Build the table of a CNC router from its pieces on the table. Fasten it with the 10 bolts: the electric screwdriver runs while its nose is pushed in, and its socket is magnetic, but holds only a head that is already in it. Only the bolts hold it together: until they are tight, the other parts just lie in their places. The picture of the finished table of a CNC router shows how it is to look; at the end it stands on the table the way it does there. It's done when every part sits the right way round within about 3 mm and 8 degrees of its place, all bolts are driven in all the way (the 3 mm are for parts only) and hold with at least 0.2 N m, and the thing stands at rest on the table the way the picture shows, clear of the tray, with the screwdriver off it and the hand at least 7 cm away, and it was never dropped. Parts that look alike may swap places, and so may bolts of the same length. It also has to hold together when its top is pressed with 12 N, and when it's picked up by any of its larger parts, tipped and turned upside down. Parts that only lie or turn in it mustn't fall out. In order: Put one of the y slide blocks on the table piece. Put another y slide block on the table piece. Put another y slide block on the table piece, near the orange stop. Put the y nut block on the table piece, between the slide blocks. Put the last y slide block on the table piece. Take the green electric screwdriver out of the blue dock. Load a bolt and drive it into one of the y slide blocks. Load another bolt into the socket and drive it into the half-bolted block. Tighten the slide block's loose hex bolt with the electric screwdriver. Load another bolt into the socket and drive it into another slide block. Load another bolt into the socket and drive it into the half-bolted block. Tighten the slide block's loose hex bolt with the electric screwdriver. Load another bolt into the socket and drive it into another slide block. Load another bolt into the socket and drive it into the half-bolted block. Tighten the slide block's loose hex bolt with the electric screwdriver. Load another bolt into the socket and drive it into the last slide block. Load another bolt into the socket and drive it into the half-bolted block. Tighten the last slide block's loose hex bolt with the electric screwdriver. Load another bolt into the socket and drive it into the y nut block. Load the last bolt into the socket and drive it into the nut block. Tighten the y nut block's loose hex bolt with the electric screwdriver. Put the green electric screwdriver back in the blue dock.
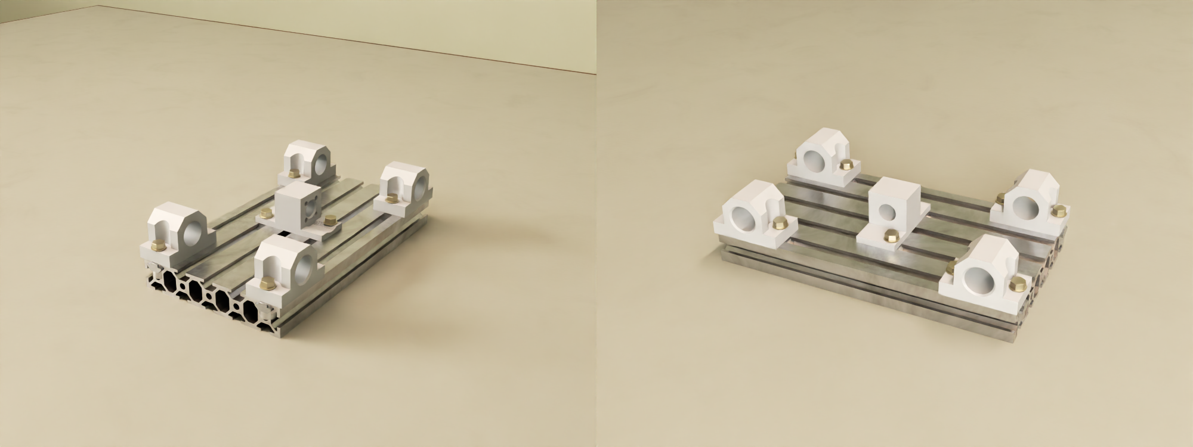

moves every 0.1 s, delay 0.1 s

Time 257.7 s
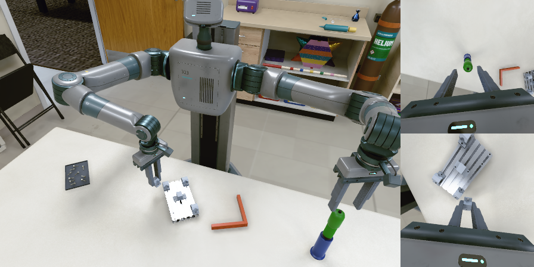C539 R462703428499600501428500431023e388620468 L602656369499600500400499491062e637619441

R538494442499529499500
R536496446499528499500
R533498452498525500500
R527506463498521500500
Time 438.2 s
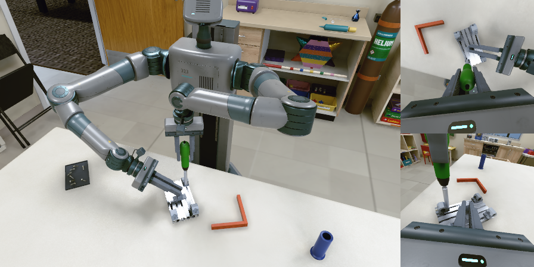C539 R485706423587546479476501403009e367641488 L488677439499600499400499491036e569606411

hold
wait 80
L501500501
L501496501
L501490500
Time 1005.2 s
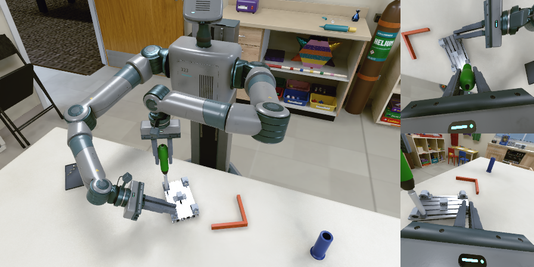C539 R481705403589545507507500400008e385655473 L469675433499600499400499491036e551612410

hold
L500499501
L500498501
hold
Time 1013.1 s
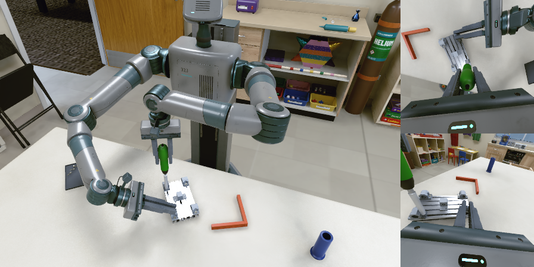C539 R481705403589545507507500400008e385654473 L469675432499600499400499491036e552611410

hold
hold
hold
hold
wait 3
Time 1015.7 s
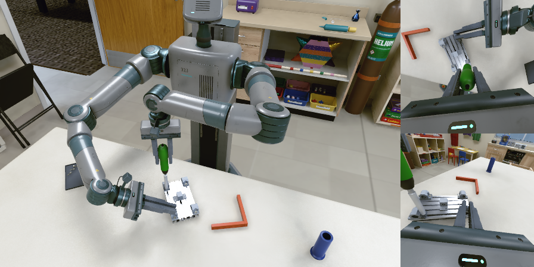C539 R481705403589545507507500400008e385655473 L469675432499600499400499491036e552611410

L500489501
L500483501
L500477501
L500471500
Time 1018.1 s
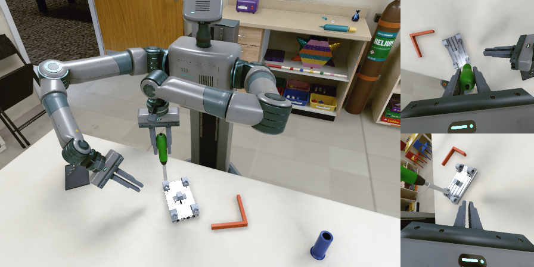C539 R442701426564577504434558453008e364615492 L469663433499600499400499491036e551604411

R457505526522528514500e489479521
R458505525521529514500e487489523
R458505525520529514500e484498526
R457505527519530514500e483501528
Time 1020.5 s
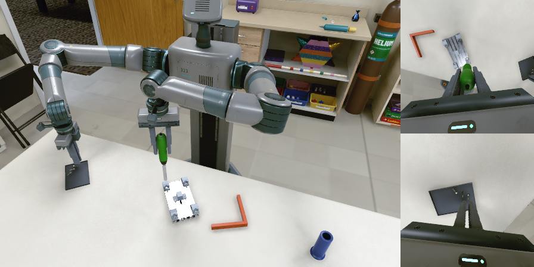C539 R368713468500600501499499600008e342619545 L469663433499600499400499491036e551605411

hold
hold
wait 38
R501500501500499500500
R500501501500498500500
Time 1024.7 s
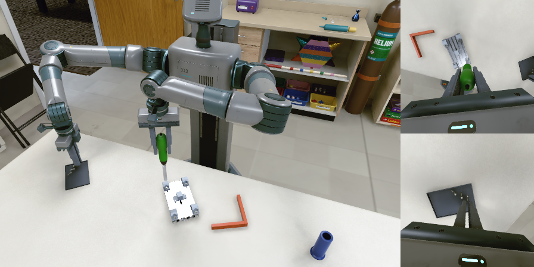C539 R368713469500600501499499600008e342619545 L469663433499600499400499491036e551605411

R500502501500496500500
R499503501500495500500
R499504501500494500500
R498505501500494500500
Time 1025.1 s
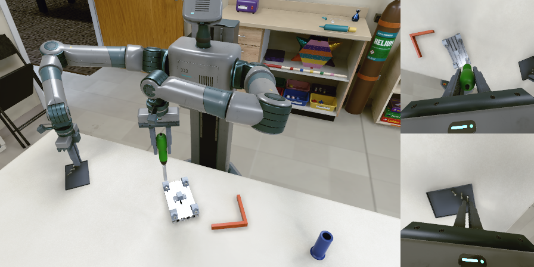C539 R367715469500600501494499600008e342620545 L469663433499600499400499491036e551605411

R498505501500495500500
R499505501500496501500
R499505501
R500506500
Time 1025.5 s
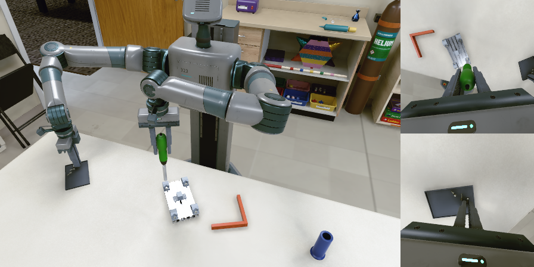C539 R367717469500600501489499599008e342621545 L469663433499600499400499491036e551605411

R500506500
R501505500
R501504501
hold
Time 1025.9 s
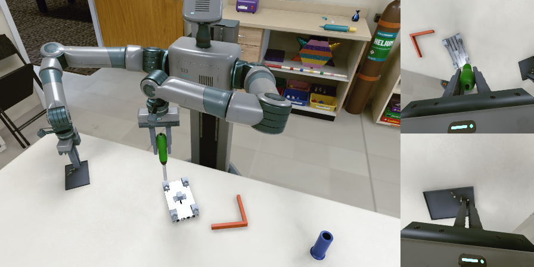C539 R366719469499600501489499599008e342621544 L469663433499600499400499491036e551605411

R501499501
hold
hold
hold
hold
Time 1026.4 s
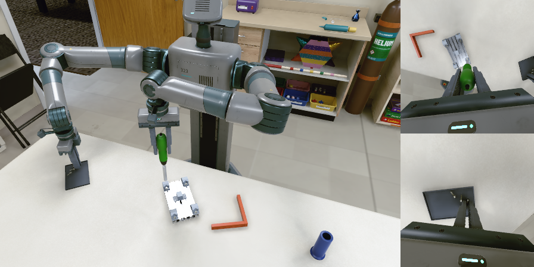C539 R366719469499600501489499599008e342622544 L469663433499600499400499491036e551605411

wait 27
R501499500500500500491
hold
R501499501
hold
hold
hold
hold
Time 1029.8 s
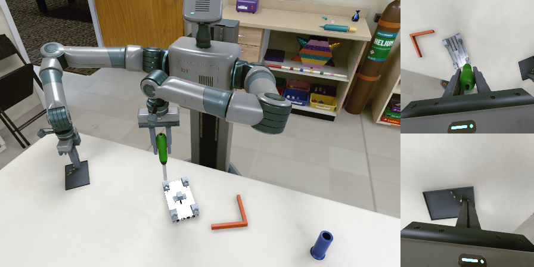C539 R366719469499600501489499599003e342622544 L469663433499600499400499491036e551605411

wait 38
R501494501
R501488501
R503477500499498499500
R507468500499495498500
R514469498497489495500
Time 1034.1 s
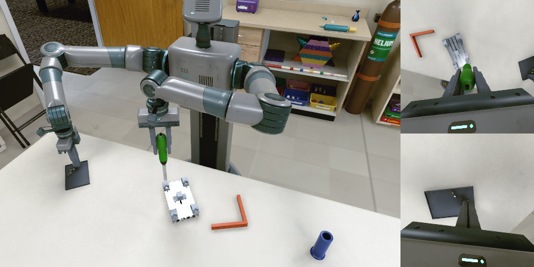C539 R367713469500600500487500599003e342620546 L469663433500600499400499491036e551605411

R523478495495482492500
R531489491493475489500
R537495489490471487500e500503502
R540497488488469486500
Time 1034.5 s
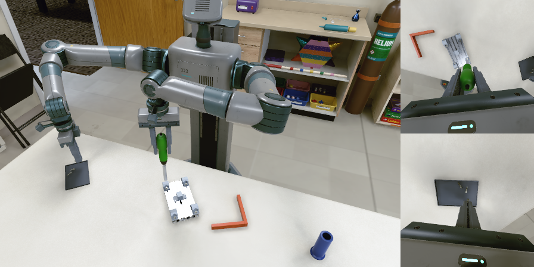C539 R375708466511599495464508593003e342620548 L469663433499600499400499491036e551605411

R541498489486468487500
R541497488484468487500
R540498488483469488500
R539498488481469488500
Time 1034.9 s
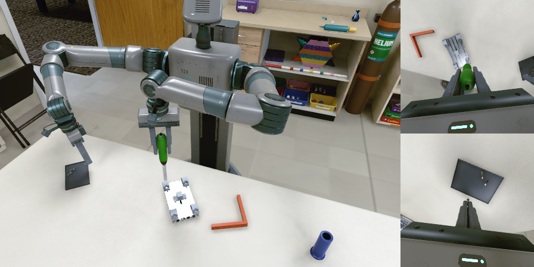C539 R386708463526596488440526576003e342623550 L469663433499600499400499491036e551605411

R539498488480470489500
R539497489478471490500
R540496489477471490500e499512501
R540496489476472491500
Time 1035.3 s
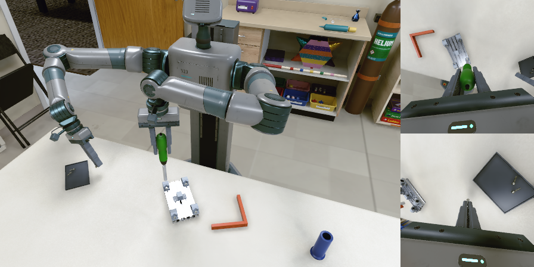C539 R399708459543588479424547544003e341627551 L469663433499600499400499491036e551605411

R540496490475473491500
R540497490473474492500
R540496489472475493500
R540496489471476493500
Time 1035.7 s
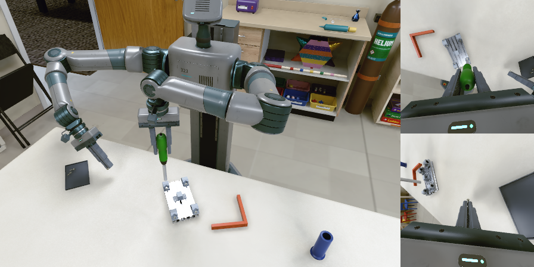C539 R411707455558576472421562505003e341632550 L469663433499600499400499491036e551605411

R540496489470478494500
R540497489469479494500
R540497490468480495500
R540496490467481495500
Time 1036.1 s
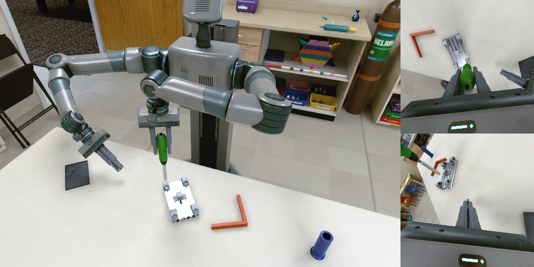C539 R424706452571562466429562466003e342640548 L469663433499600499400499491036e551605411

R539495490466483495500
R538495490465484496500 L499497502
R538495491465486496500 L495494505
R537495490464488497500 L487490510
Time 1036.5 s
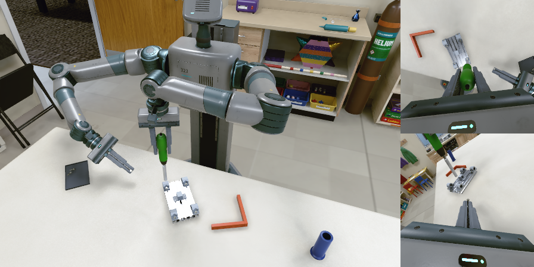C539 R436705448581544461442546433003e344651546 L469663433499600499400499491036e551604411

R537494490464489497500e514550494 L479485516
R534495491466491497500 L471481522
R531495493469493497500 L466478526
R524496495475495498500 L467483526
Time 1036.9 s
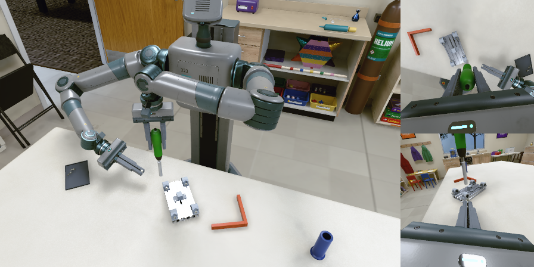C539 R448704445588524458454515413003e348667545 L460658439500600499400500491036e541601414

R518497497482497499500 L472493522
R512498498489499499500 L481503516
L490510509
L496510504
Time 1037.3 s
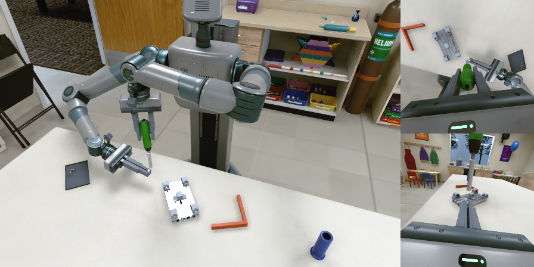C539 R453703444589515457456501410003e351675545 L452657444500600499400500491036e532600416

R502498500499500500500 L500506502
hold
hold
hold
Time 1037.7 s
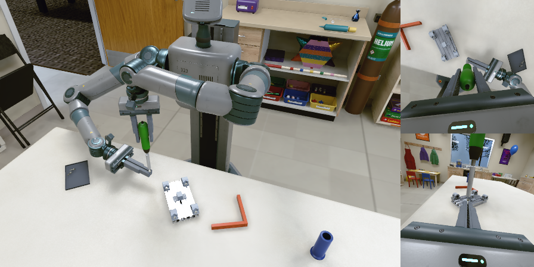C539 R453703444589515457456501410003e352675545 L452659445499600499400499491036e532601416

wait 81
L501499500
L501501499
L502503499
L502503499
L502502500
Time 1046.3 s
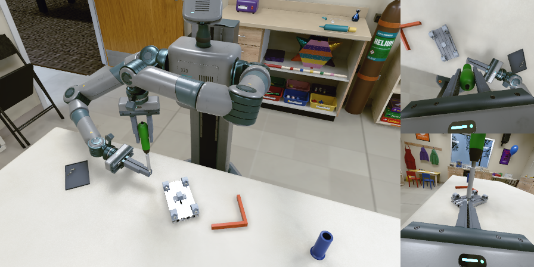C539 R453703444589515457456501410003e352675545 L452661444499600499400499491036e532602416

L502503500
L502505501
L502508501
L501509501
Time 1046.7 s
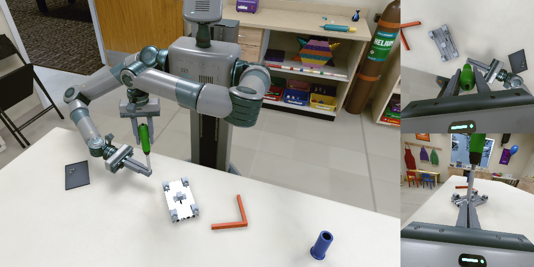C539 R453703444589515457456501410003e352675545 L452662444499600499400499491036e532603415

hold
hold
L501502501
hold
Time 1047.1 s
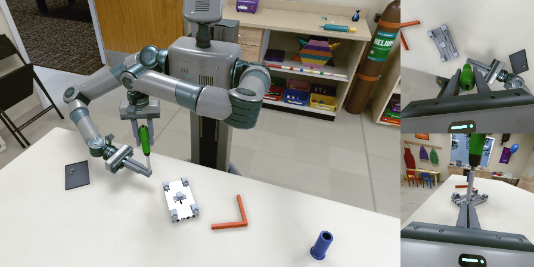C539 R453703444589516457456501410003e351675545 L452664444500600499400500491036e532604415

L500500501
hold
L500499501
L501498501
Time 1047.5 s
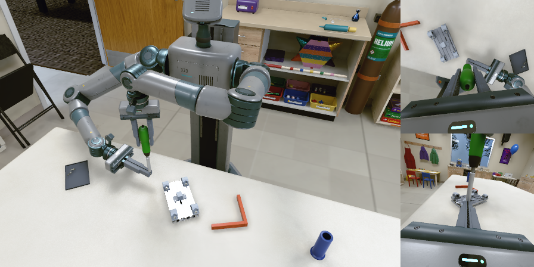C539 R453703444589516457456501410002e351675545 L452663444500600499400500491036e532603415

hold
L502498501
hold
hold
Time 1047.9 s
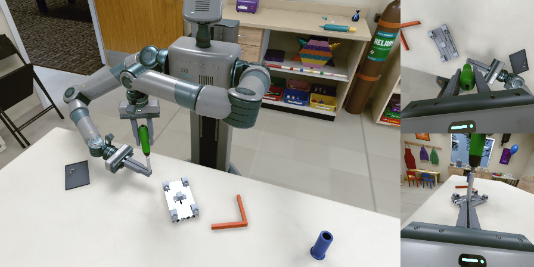C539 R453703444589515457456501410002e351675545 L452663444500600499400500491036e532603415

hold
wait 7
L501498501
L501497501
L501496501
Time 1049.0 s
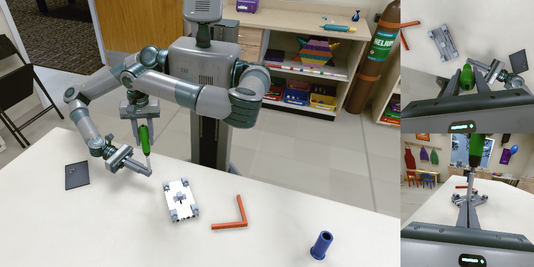C539 R453703444589515457456501410002e351675545 L452663444500600499400500491036e532603415

L501495501
L501495500
R501499501 L501498501
hold
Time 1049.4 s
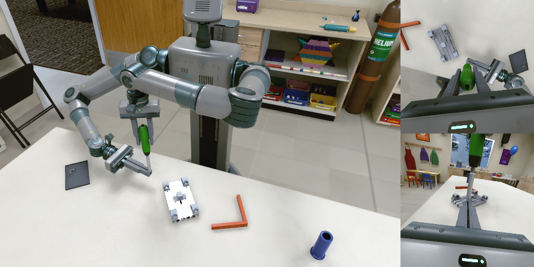C539 R453703444589515457456501410003e352675545 L452663444500600499400500491036e532603415

L501499501
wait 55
R502499500500499500515
R502499501500499501513
hold
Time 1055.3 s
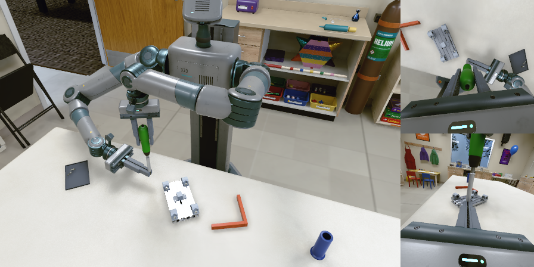C539 R453703444589515457457501410016e351675545 L452663444500600499400499491036e532603415

R501500501500499501500
L502495500
L502490501
L502482501
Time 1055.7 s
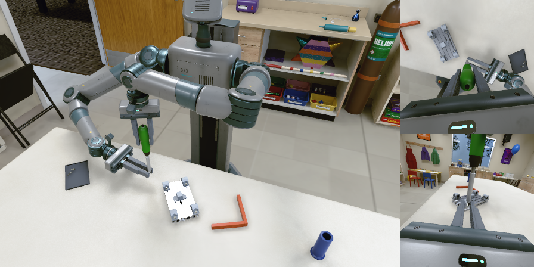C539 R453703444589516458457501410016e351675545 L452662444500600499400499491036e532603415

L502475501
R502498500500499501494 L506470500
R504498499500498503500 L512467499
R508498496500496505500 L523471496
